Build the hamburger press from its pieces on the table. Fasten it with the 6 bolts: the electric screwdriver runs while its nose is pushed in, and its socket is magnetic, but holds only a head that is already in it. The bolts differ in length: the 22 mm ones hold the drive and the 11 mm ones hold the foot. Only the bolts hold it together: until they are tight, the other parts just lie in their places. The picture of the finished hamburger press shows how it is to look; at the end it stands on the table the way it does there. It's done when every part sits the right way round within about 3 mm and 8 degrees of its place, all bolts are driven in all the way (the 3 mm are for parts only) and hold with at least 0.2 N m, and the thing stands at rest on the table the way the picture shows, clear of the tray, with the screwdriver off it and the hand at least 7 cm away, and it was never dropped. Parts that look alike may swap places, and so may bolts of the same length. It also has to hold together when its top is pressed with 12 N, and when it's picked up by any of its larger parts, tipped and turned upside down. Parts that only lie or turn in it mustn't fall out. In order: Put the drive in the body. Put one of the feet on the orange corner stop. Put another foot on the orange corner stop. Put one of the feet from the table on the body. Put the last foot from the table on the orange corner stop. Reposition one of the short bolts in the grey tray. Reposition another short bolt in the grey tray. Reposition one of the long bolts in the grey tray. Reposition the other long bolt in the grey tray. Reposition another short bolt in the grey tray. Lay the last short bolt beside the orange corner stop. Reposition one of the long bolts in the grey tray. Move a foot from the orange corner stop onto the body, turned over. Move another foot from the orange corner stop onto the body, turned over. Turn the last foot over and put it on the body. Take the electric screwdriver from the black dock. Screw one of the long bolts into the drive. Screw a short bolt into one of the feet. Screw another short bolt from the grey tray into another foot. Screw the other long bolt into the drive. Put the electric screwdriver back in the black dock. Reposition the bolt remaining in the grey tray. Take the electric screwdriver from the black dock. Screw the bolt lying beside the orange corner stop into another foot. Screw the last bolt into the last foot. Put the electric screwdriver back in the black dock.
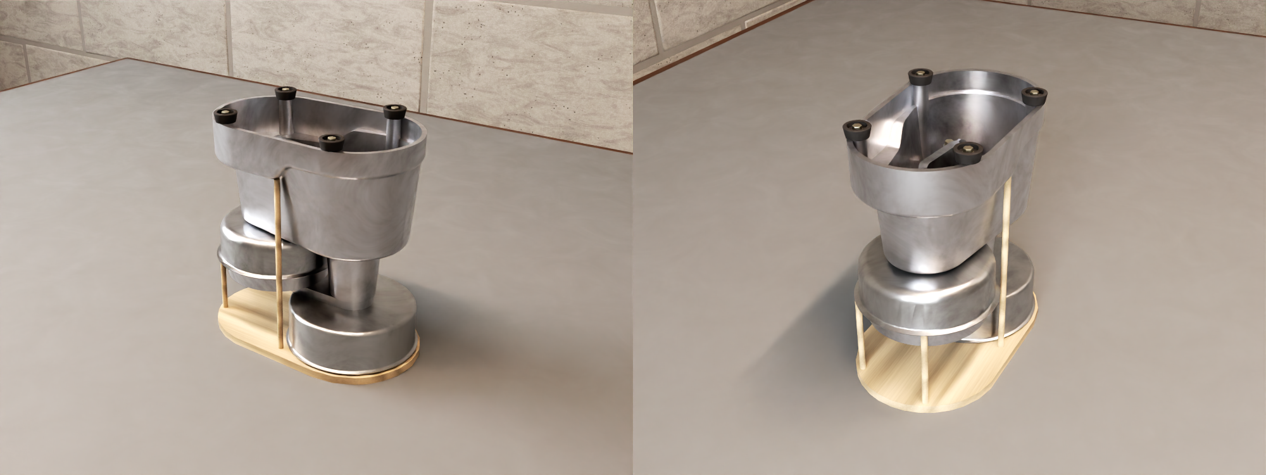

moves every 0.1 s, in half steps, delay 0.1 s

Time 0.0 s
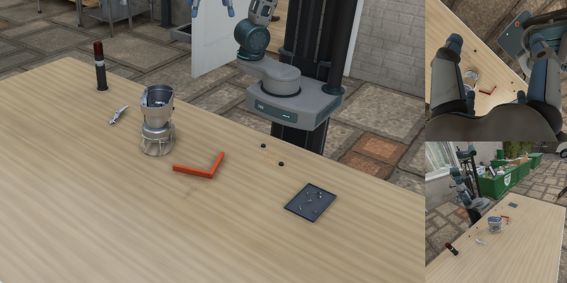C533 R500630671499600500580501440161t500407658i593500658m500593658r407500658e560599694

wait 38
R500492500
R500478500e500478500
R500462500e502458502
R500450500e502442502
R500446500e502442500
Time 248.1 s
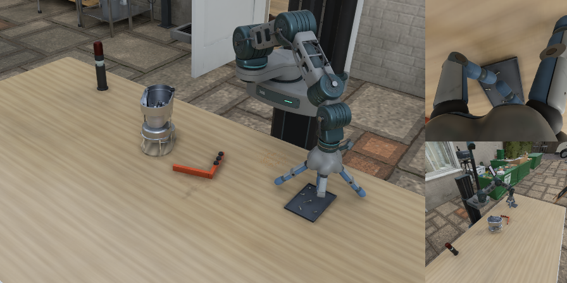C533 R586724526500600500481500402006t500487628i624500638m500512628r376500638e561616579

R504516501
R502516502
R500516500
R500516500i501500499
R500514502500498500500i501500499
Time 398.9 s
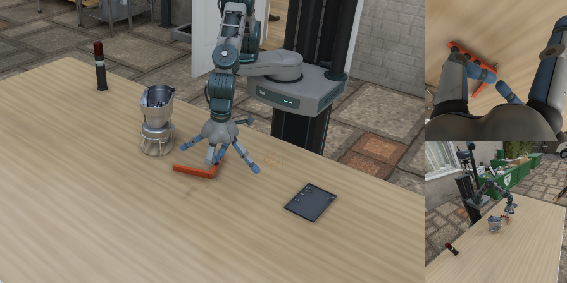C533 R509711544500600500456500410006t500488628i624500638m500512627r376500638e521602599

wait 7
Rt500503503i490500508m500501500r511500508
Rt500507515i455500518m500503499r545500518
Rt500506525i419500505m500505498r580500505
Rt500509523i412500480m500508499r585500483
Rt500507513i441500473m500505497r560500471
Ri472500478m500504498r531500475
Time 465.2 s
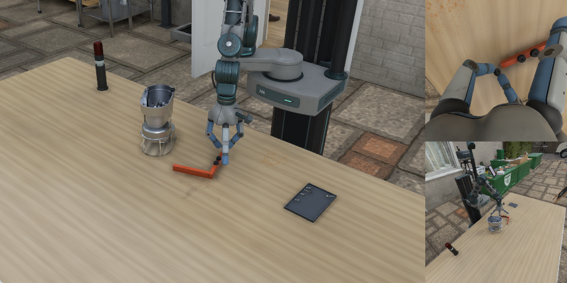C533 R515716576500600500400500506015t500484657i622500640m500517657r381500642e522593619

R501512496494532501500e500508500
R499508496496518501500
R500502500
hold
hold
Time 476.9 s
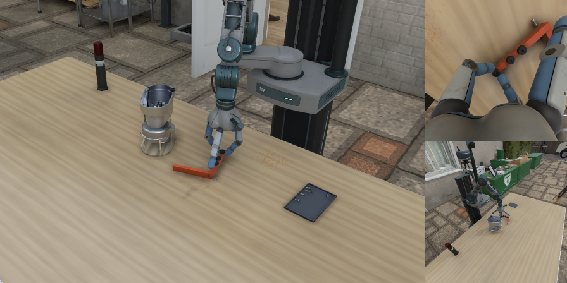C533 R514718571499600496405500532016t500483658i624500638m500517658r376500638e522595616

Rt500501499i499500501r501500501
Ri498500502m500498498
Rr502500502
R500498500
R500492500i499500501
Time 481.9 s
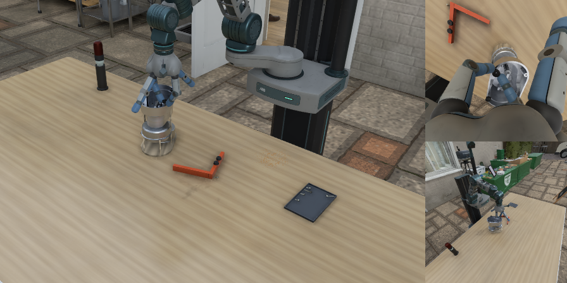C533 R467676577500600499425501566015t500483658i621500641m500517657r378500640e508588633

R502506502
R502508502t500502499m500497499
R502506502
R502504502
Rm500498499
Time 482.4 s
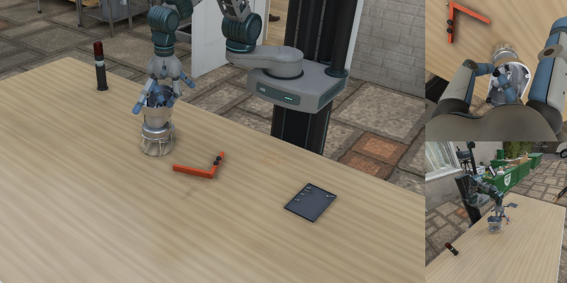C533 R467677577500600499425501566015t500484657i621500641m500517658r378500640e508589633

R500500500
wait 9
Rt500501500m500497499
hold
Rm500498499
Rt500501500m500499500
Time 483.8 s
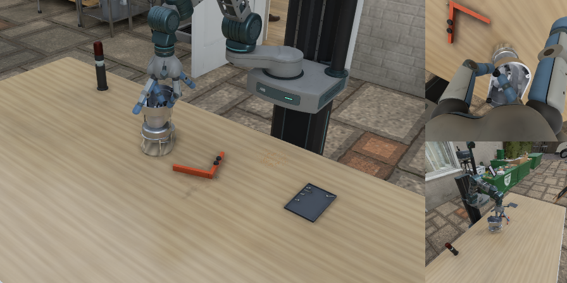C533 R467677577500600499425501566015t500483658i621500641m500517658r378500640e508589633

Rt500499499m500502500
Rt500497499m500504500
hold
hold
Ri502500499r499500499
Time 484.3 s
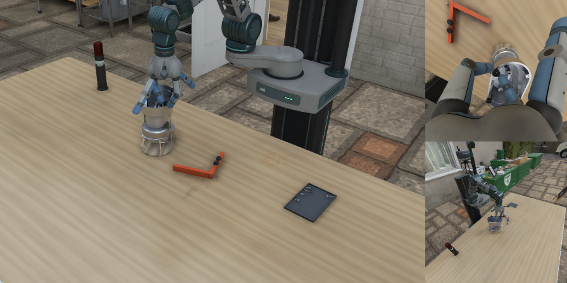C533 R467677577500600499425501566020t500481657i621500641m500520658r378500640e508589633

Ri502500498r498500498
Rt500499501
Ri502500498
Rr499500499
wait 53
R500498500
R500488500
R503476497t500498500m500502500
R517470492
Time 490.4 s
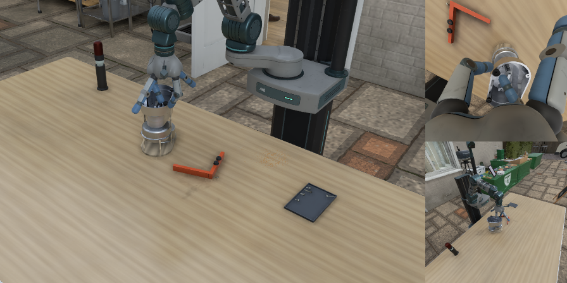C533 R467677577500600499425501566023t500479658i624500638m500521658r376500639e508588633

R534476486500496500500
R558498476500490500500
R579518468500486500500
R589534465498482502500
R589542467497480503500
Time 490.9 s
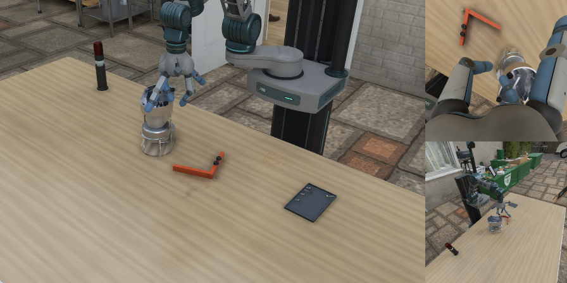C533 R479674573500600499421501562027t500477658i624500638m500523658r376500639e513586632

R586550470496478501500
R580558474498476500500
R574568475498476500500e517516474
R565574479496478501500
R552582486496480501500
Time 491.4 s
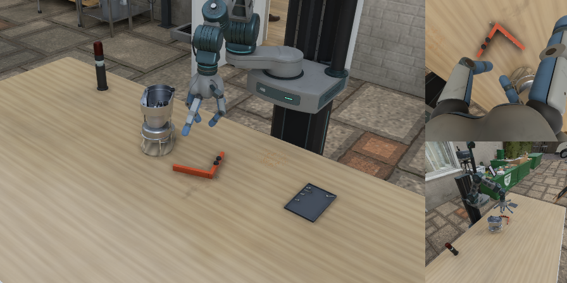C533 R500688564498600497410500544027t500477658i624500638m500523658r376500638e519587626

R539586489496482499500
R525582492498488498500
R511572495498494500500
R505556497498498500500
R502542500
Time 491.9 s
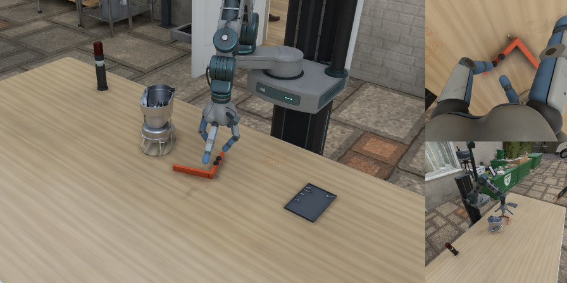C533 R510709562499600495405500532027t500477658i624500638m500523658r376500638e521594615

R500530502
R500522500
hold
R500502500
hold
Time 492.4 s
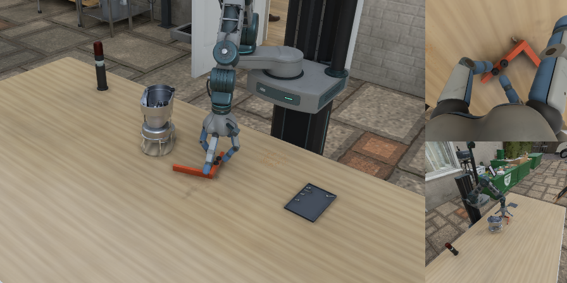C533 R510717561499600494405501532027t500477658i624500638m500523658r376500638e520597611

hold
hold
R500500500
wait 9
R502502500
R504506499
R504508499
R502506500
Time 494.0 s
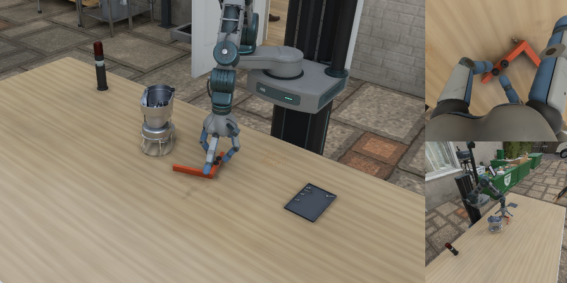C533 R510718562499600494405501532027t500477658i624500638m500523658r376500638e520598611

hold
hold
Rt500506500m500494500
hold
Rt500506500m500494500
Rt500506499m500494499
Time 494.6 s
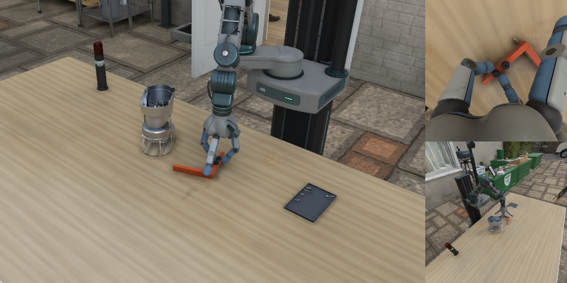C533 R511718561499600494405501532019t500482658i624500638m500519658r376500638e520598611

Rm500496500
Rt500502499i499500501m500497499
Rm500497498r501500501
Rt500501499i498500502
R501498504r502500502
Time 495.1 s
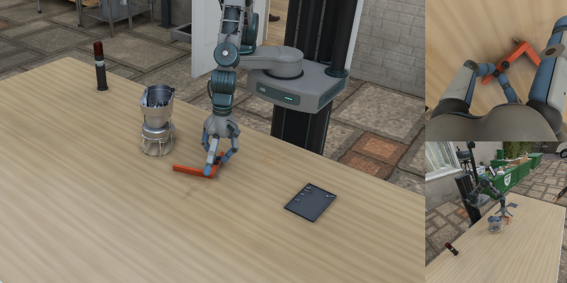C533 R511718561499600494405501532014t500484658i623500639m500517658r377500639e520598611

R505494511
R506490519i499500501
R509494529
R510498535
R513500540
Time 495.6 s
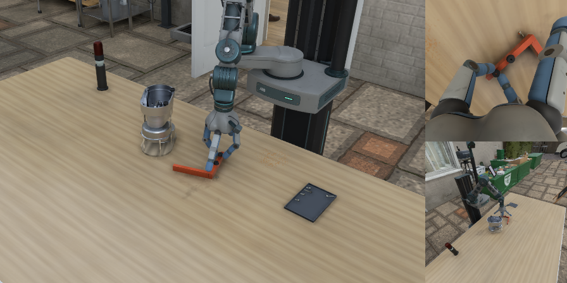C533 R512717566499600494405501532014t500484658i622500640m500517658r378500640e521596614

R513500538
R510502533
R507504523
hold
hold
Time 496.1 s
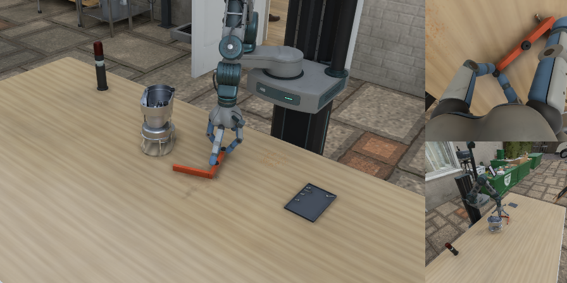C533 R515718574499600494405501532014t500484658i622500640m500517658r378500640e522593618

hold
hold
R500500500
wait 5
R500502500
R498504498
R498506498
R498506498
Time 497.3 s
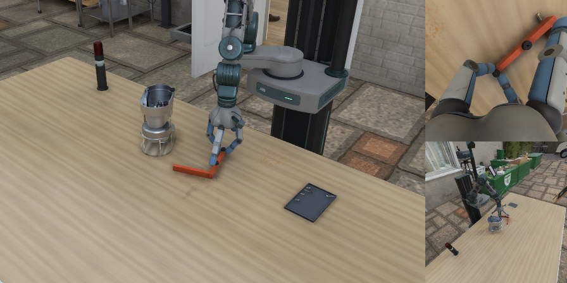C533 R515718574499600494405501532014t500484658i622500640m500517658r378500640e522594618

R500506500
R500506500
R500506500
R500504498
R499504496
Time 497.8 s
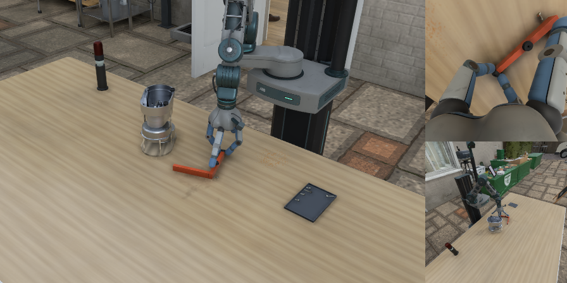C533 R514720574499600494405501532014t500484658i622500640m500517658r378500640e522594617

R499504496m500498499
R499502496
R499500496
R499500496
hold
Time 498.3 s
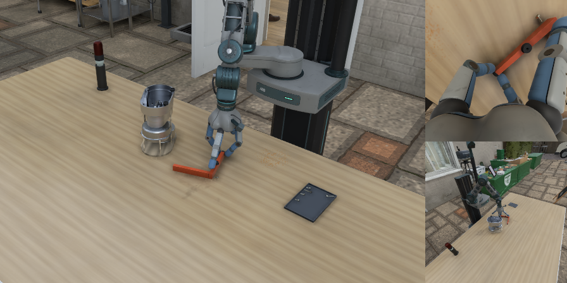C533 R514720573499600494405501532014t500484658i622500640m500517658r378500640e522595616

R501498504
R505496513e504498518
R506492517
R504484516
R502484508
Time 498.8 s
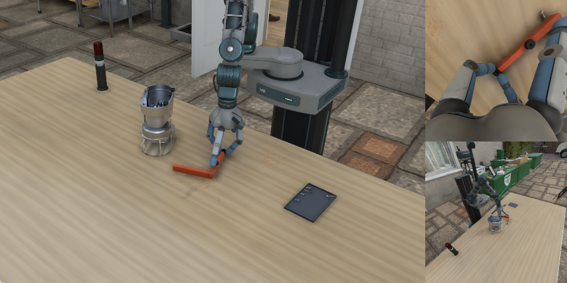C533 R515719575499600494405501532014t500484658i622500640m500517658r378500640e522595619

R501492504
hold
hold
hold
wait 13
R500496500502492500500
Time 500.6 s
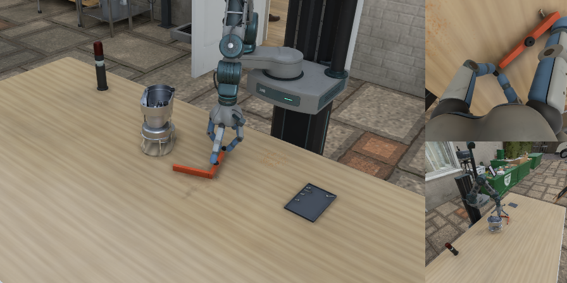C533 R515717576499600494405501532014t500484658i622500640m500517658r378500640e523593621

R500488498506480499500
R500486498510460498500
R500490498508438498500
R500496498504422501500
R500498500502412502500
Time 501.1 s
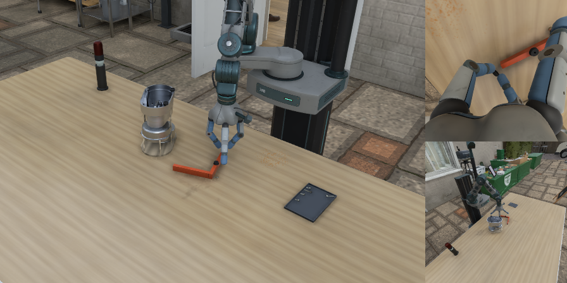C533 R515715576501600499400501497014t500484658i622500640m500517658r378500640e522593620

R502500502502406500500
R500500502502404500500
R500500502500404500500
R500500502500406500500
R502500502500406500500e502504508
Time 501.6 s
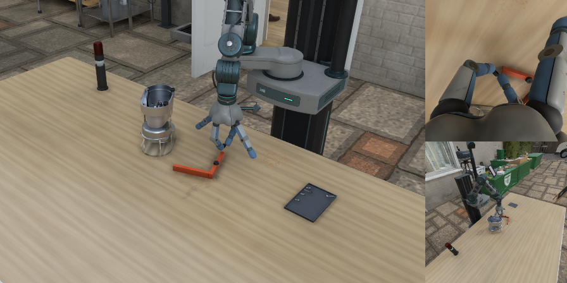C533 R515715577500600501437501422014t500484658i622500640m500517658r378500640e522593619

R500500502500404500500
R500500502500404500500
R500500500500406500500
R500500500500406500500
R500500502500404500500
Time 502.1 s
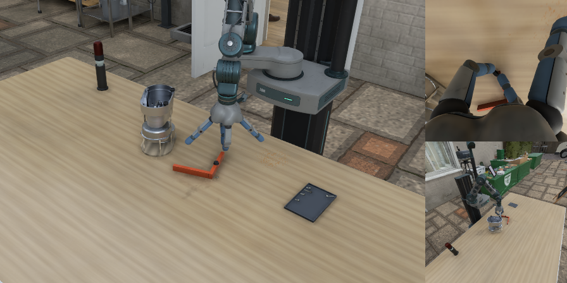C533 R515715577500600501520501402014t500484658i622500640m500517658r378500640e522593620

R500500502500406500500
R502500500500408500500
R500502500498418502500
R499506496497434503500
R498508492497450503500
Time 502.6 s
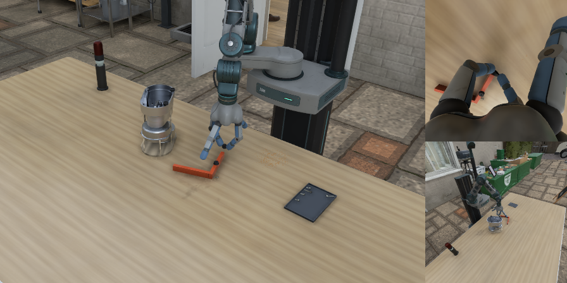C533 R515715577499600499585501447014t500484658i622500640m500517658r378500640e523593620

R496510491497464503500e500510500
R496508493496480501500
R500502498498492500500
hold
hold
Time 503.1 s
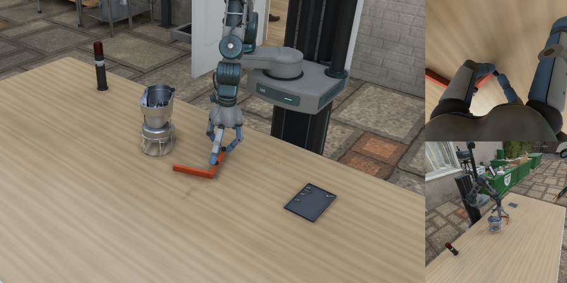C533 R514717575498600497595501468014t500484658i622500640m500517658r378500640e522594620

hold
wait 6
R498502498
R497502497
R497502495
R499502494
